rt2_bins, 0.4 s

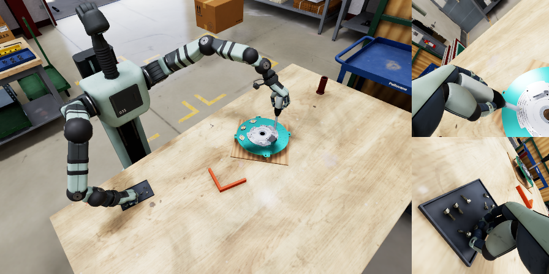R 433 -233 -1, 0 0 -100, 7 100 0, 0, tips 15 34 89, 16 46 90, 6 37 56, -9 35 50. L 616 512 213, 4 -5 -100, -93 -36 -1, 27, tips 13 -19 104, 19 -59 106, 4 -59 105, -8 -36 47. Base. Camera 1116 -308 983, -55 42 -72, 66 75 -7

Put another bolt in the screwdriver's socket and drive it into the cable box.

0 128 128 128 128 128 128 255 128 130 127 128 127 127 128 128 128 128 128 128 128 128 128 128 128 128 218 128 128 128 128 128 128 128 128 128 128 128 128 128 128 128
